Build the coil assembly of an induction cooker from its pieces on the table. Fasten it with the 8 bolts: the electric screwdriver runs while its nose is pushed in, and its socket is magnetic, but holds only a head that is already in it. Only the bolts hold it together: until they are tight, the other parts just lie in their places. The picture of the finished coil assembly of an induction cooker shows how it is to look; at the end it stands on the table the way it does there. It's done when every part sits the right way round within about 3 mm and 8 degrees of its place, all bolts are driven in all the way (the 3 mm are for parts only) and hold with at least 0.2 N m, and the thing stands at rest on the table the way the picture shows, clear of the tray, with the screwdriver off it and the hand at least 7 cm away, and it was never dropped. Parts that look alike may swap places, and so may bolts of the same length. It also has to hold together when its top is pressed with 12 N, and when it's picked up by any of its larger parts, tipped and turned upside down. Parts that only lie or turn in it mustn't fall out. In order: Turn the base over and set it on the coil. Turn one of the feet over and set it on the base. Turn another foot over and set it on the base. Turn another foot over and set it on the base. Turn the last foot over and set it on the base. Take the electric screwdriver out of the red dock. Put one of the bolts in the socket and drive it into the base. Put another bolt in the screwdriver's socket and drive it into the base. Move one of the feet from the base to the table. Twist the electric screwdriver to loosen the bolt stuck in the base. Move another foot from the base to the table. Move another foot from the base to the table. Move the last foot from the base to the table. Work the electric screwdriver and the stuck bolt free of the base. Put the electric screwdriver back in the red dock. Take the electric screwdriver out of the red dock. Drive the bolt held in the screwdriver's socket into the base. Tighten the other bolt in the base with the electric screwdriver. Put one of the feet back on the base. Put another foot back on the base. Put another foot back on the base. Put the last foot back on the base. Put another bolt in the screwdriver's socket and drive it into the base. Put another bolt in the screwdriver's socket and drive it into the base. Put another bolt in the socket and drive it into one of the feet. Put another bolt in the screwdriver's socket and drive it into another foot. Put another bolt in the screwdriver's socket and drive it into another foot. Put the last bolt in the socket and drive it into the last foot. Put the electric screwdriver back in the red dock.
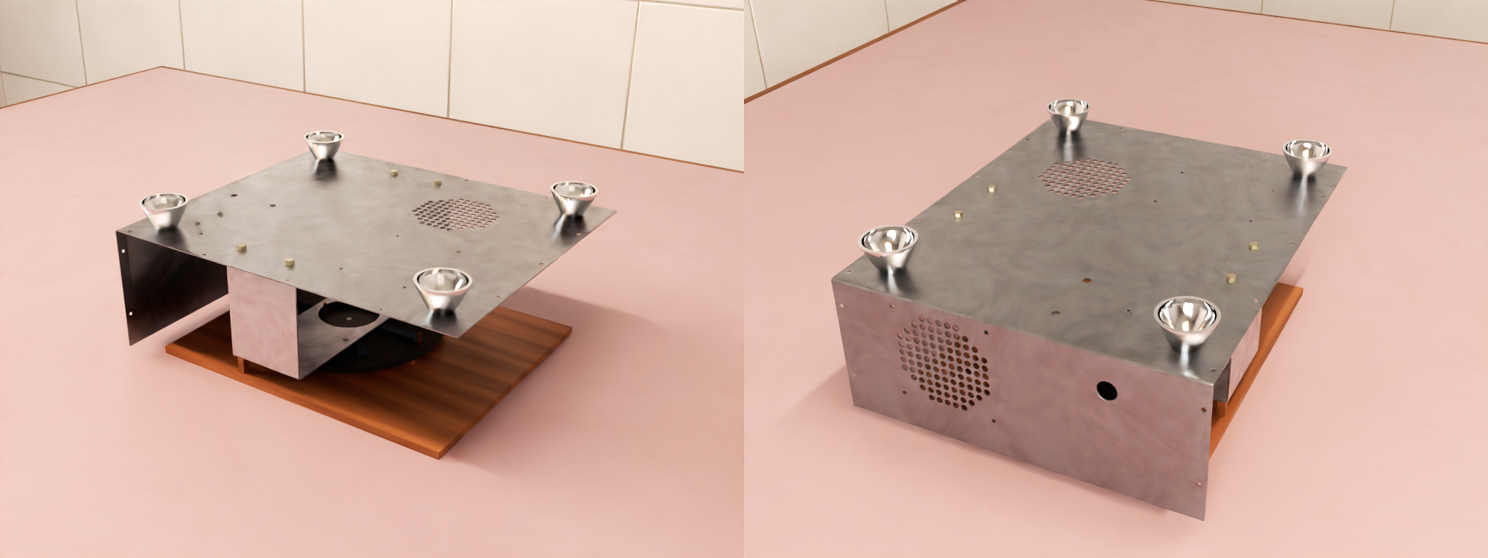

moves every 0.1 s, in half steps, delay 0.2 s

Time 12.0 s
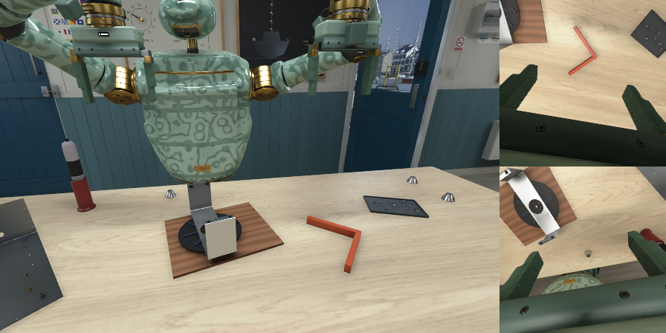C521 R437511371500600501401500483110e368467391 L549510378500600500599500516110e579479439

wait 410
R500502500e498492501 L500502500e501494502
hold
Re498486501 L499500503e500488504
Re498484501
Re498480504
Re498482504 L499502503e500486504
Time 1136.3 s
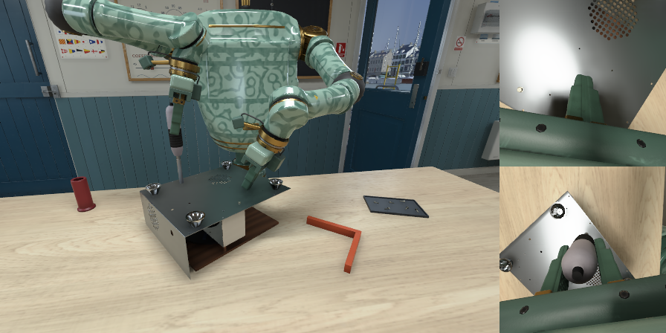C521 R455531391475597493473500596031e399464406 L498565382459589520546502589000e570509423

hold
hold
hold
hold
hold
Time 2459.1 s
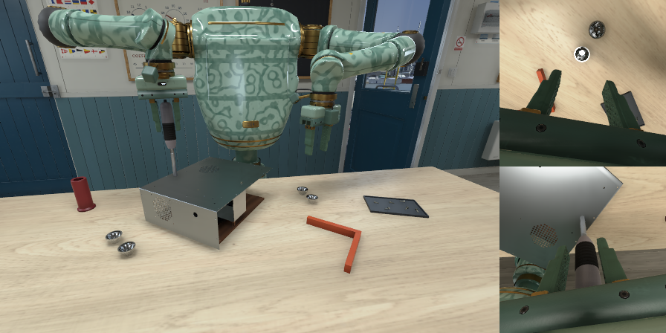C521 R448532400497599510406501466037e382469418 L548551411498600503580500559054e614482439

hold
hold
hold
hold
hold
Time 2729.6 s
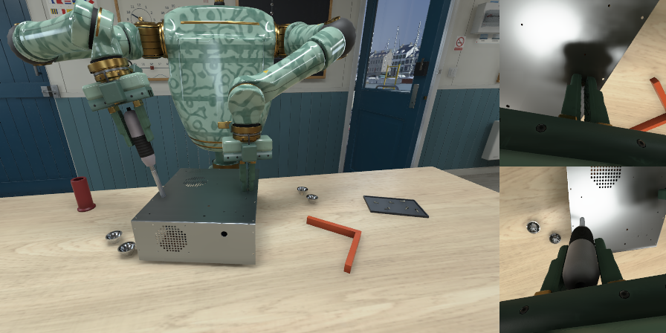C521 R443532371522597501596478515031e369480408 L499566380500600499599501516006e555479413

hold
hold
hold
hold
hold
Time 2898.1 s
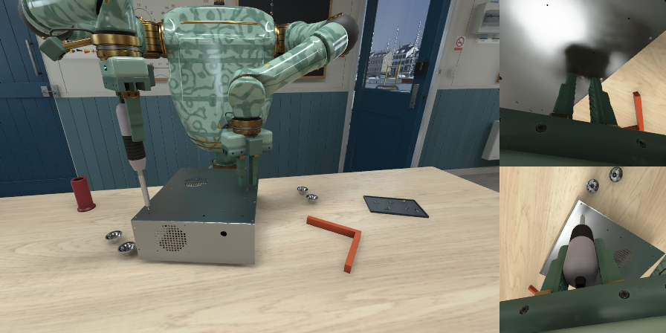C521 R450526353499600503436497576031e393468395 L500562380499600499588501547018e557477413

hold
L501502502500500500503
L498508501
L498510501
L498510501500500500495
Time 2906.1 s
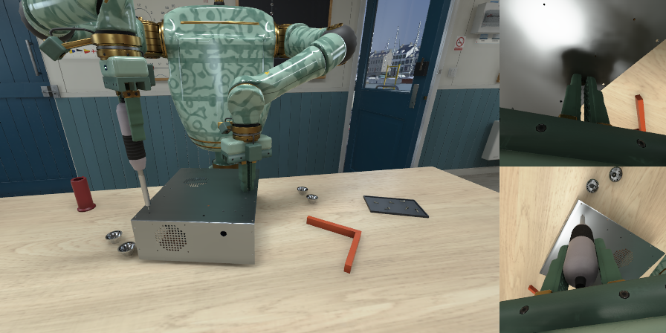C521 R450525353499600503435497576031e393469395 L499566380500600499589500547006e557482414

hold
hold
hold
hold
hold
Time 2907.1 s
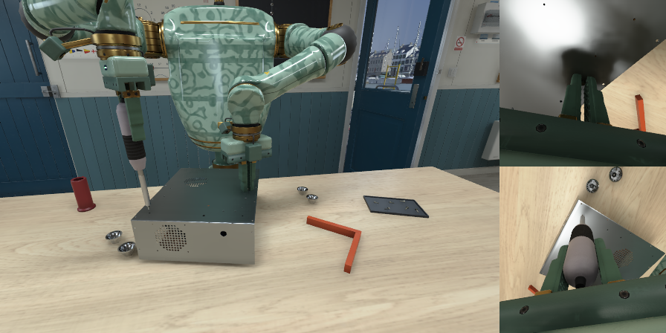C521 R450525353499600503435497576031e393469395 L499566380500600499589500547006e557482414

hold
hold
hold
hold
hold
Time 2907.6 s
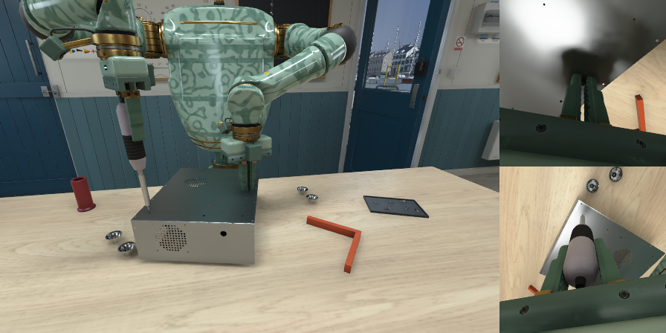C521 R450525353499600503435497576031e393469395 L499566380500600499589500547006e557482414

hold
hold
hold
hold
hold
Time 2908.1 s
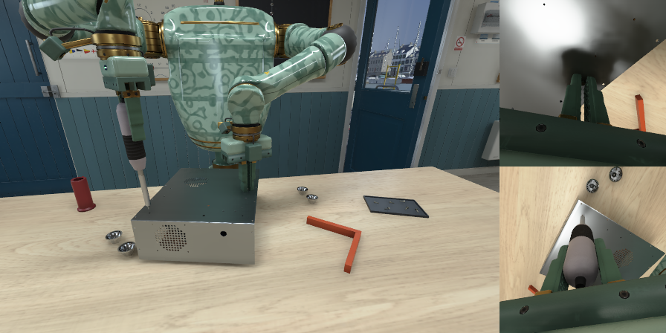C521 R450525353499600503435497576031e393469395 L499566380500600499589500547006e557482414

hold
hold
hold
hold
hold
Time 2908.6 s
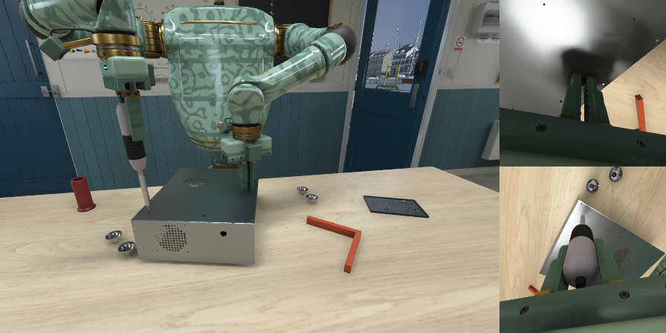C521 R450525353499600503435497576031e393469395 L499566380500600499589500547006e557482414

hold
hold
hold
hold
hold
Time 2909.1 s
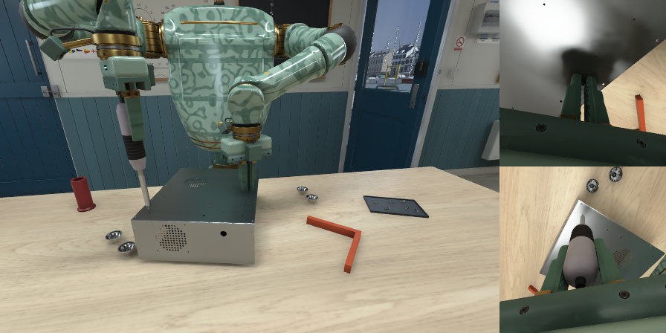C521 R450525353499600503435497576031e393469395 L499566380500600499589500547006e557482414

hold
hold
hold
hold
hold
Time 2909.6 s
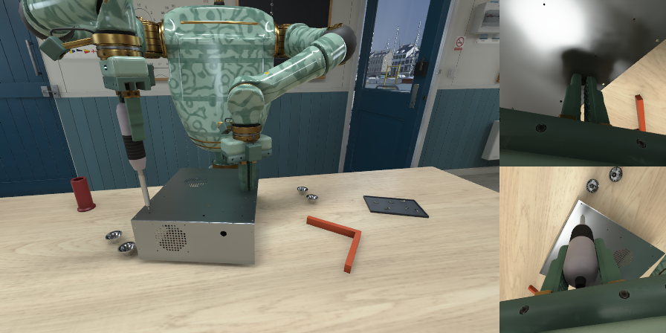C521 R450525353499600503435497576031e393469395 L499566380500600499589500547006e557482414

hold
hold
hold
hold
hold
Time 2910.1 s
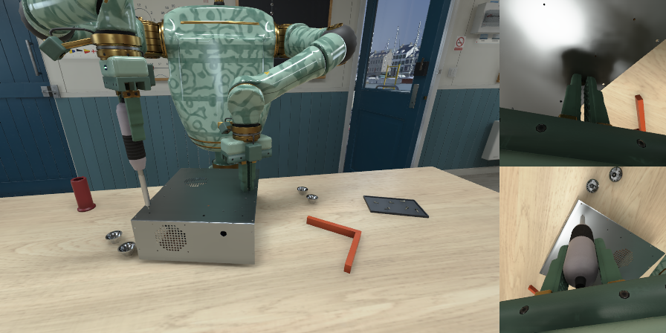C521 R450525353499600503435497576031e393469395 L499566380500600499589500547006e557482414

hold
hold
hold
hold
hold
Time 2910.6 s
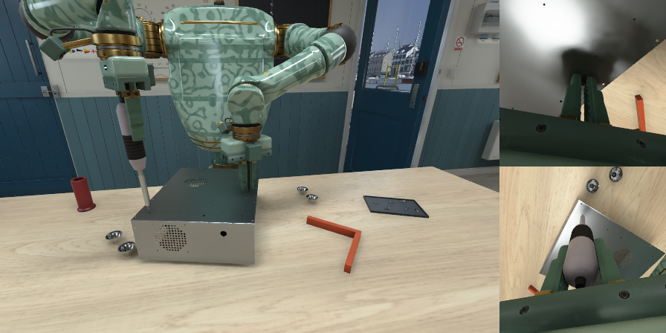C521 R450525353499600503435497576031e393469395 L499566380500600499589500547006e557482414

hold
hold
hold
hold
hold
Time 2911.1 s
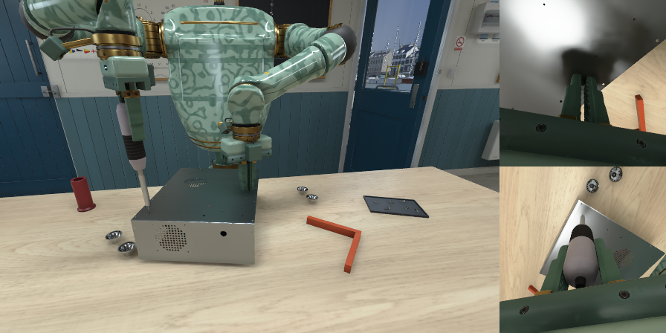C521 R450525353499600503435497576031e393469395 L499566380500600499589500547006e557482414

hold
hold
hold
hold
hold
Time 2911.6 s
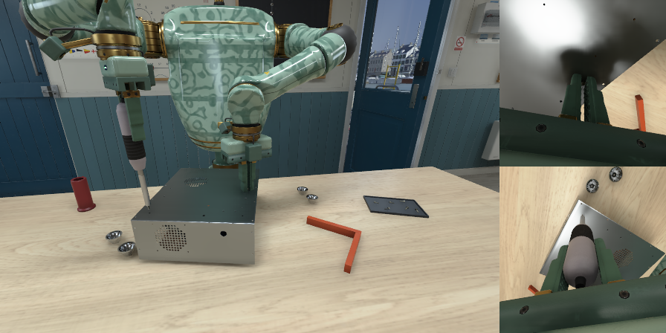C521 R450525353499600503435497576031e393469395 L499566380500600499589500547006e557482414

hold
hold
hold
hold
hold
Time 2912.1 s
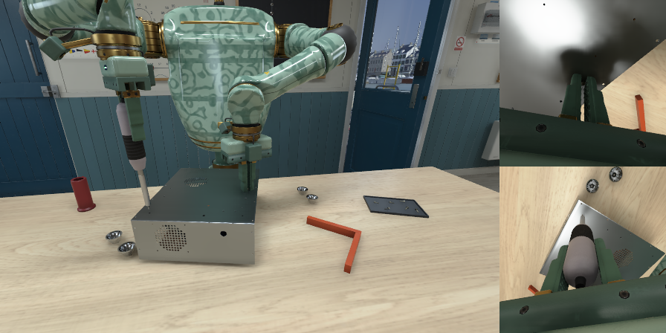C521 R450525353499600503436497576031e393469395 L499566380500600499589500547006e557482414

hold
hold
hold
hold
hold
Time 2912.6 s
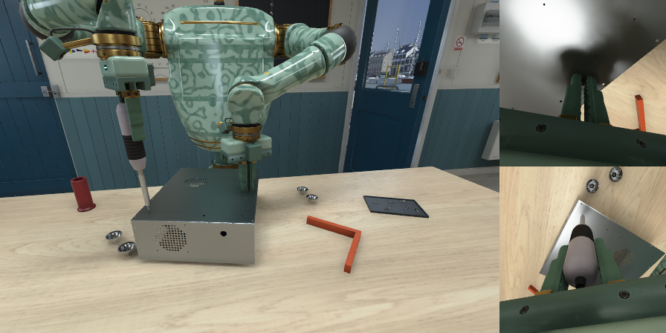C521 R450525353499600503435497576031e393469395 L499566380500600499589500547006e557482414

hold
hold
hold
hold
hold
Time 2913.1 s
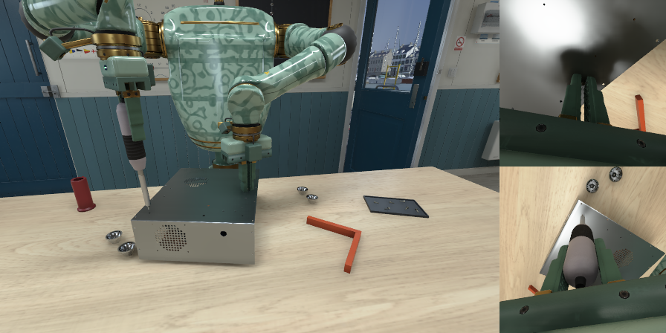C521 R450525353499600503435497576031e393469395 L499566380500600499589500547006e557482414

hold
hold
hold
hold
hold
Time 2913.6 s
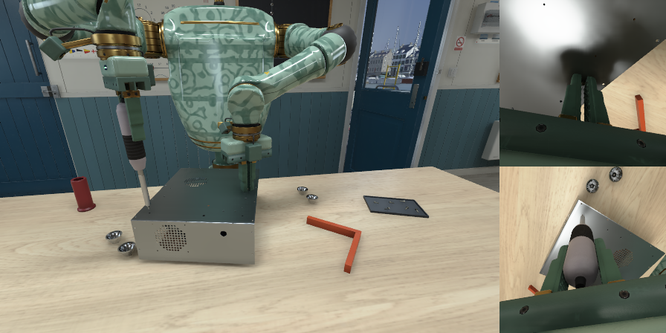C521 R450525353499600503435497576031e393469395 L499566380500600499589500547006e557482414

hold
hold
hold
hold
hold
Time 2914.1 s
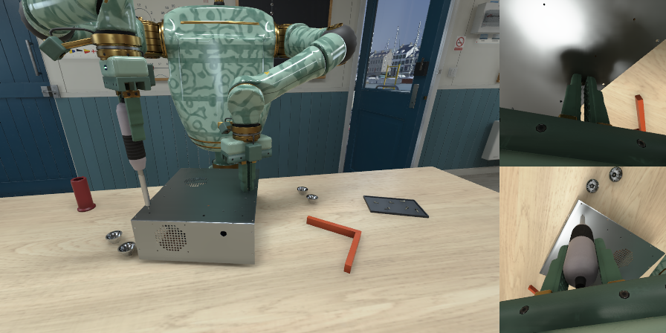C521 R450525353499600503435497576031e393469395 L499566380500600499589500547006e557482414

hold
hold
hold
hold
hold
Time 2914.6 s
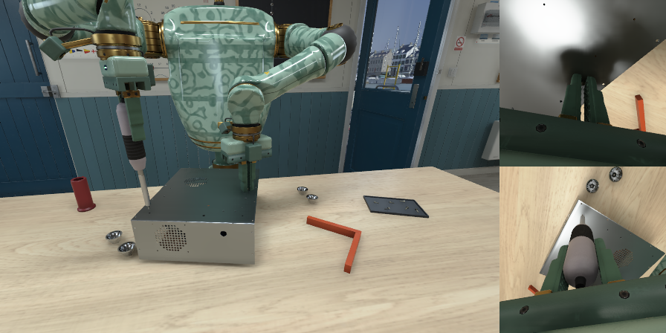C521 R450525353499600503435497576031e393469395 L499566380500600499589500547006e557482414

hold
hold
hold
hold
hold
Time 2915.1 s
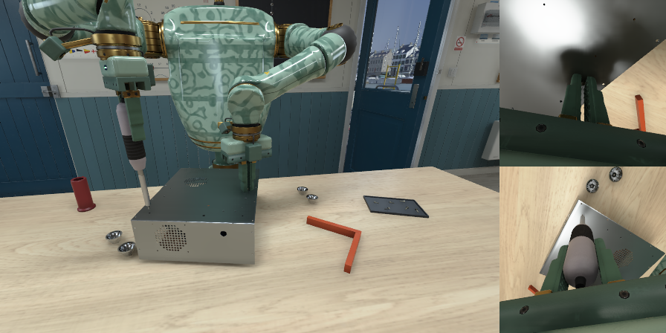C521 R450525353499600503435497576031e393469395 L499566380500600499589500547006e557482414

hold
hold
hold
hold
hold
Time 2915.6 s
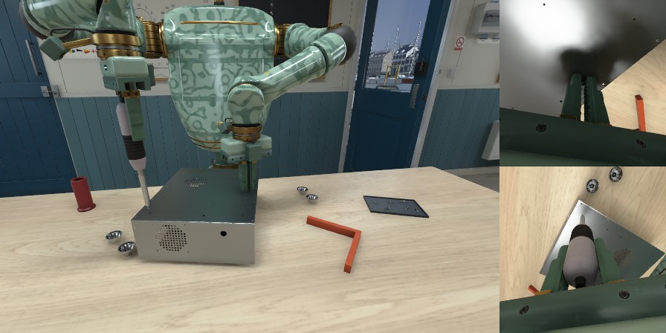C521 R450525353499600503435497576031e393469395 L499566380500600499589500547006e557482414

hold
hold
hold
hold
R498502501
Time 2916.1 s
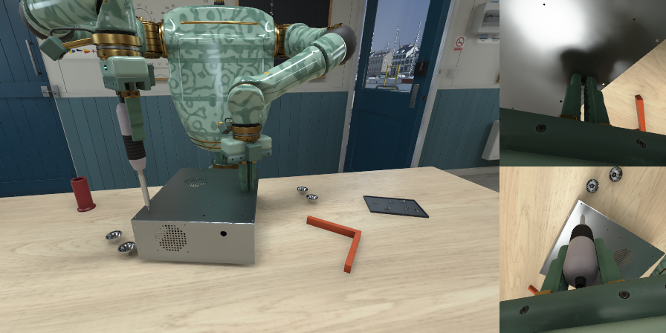C521 R450525353499600503435497576031e393469395 L499566380500600499589500547006e557482414

R499504503
R499504503
R500504500
R500504500
R500504500
hold
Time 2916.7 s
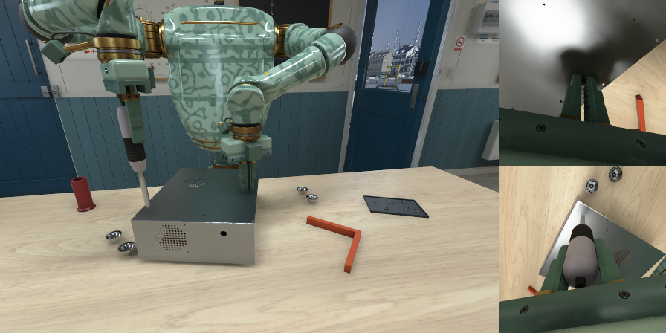C521 R450527353499600503436497576031e392470395 L499566380500600499589500547006e557482414

hold
hold
hold
hold
hold
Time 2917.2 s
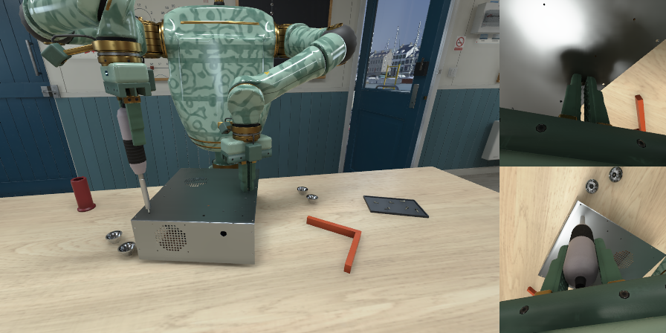C521 R449528353499600503436497576031e392470395 L499566380500600499589500547006e557482414

Re500480500
hold
hold
hold
hold
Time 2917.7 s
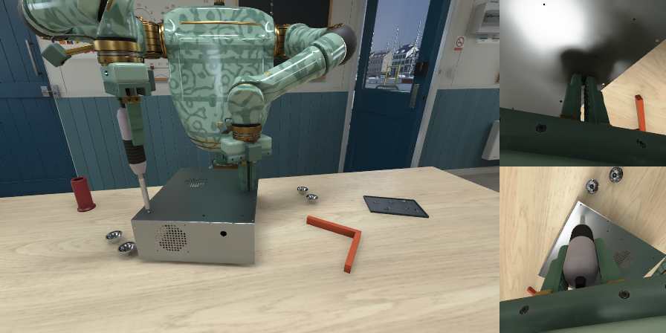C521 R450527353499600503435497576031e392468395 L499566380500600499589500547006e557482414

hold
hold
hold
hold
hold
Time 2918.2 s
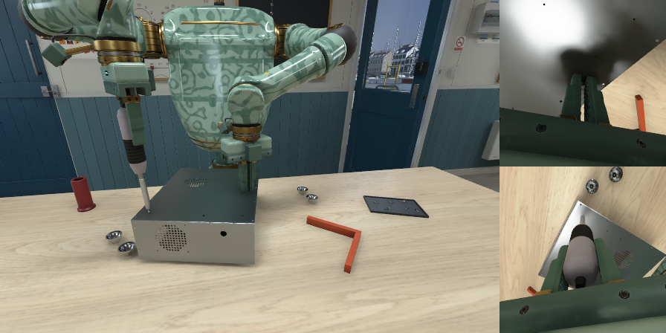C521 R450527353499600503436497576031e392468395 L499566380500600499589500547006e557482414

hold
hold
hold
hold
hold
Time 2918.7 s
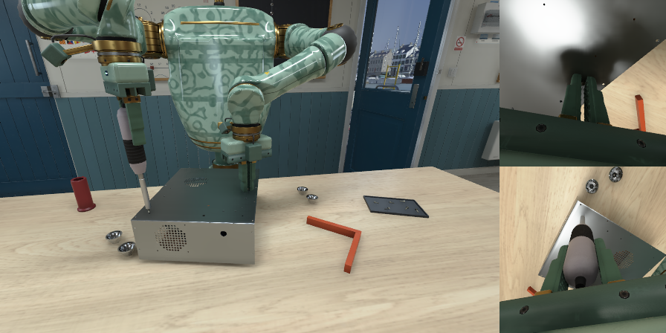C521 R449527353499600503436497576031e392468395 L499566380500600499589500547006e557482414

hold
hold
hold
hold
hold
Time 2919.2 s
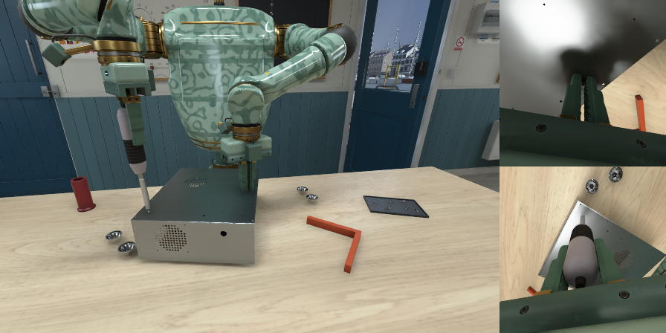C521 R449527353499600503436497576031e392468395 L499566380500600499589500547006e557482414

hold
hold
hold
hold
hold
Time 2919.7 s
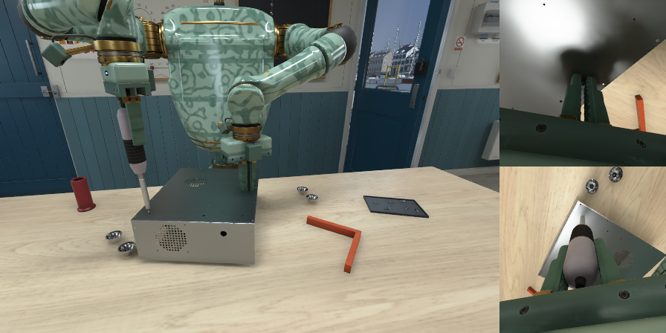C521 R449527353499600503436497576031e392468395 L499566380500600499589500547006e557482414

hold
hold
hold
hold
hold
